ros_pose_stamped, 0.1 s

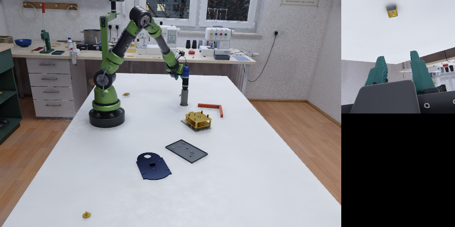R 380 332 127, 37 60 -71, -85 53 0, 39. Camera 222 -1189 571, 7 91 -41, 100 -5 4
pose: {position: {x: 0.3799, y: 0.3320, z: 0.1265}, orientation: {x: -0.447, y: 0.809, z: 0.187, w: 0.335}}
gripper: {position: 0.0387}

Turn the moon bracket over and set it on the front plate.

pose: {position: {x: 0.3804, y: 0.3312, z: 0.0785}, orientation: {x: -0.446, y: 0.809, z: 0.186, w: 0.335}}
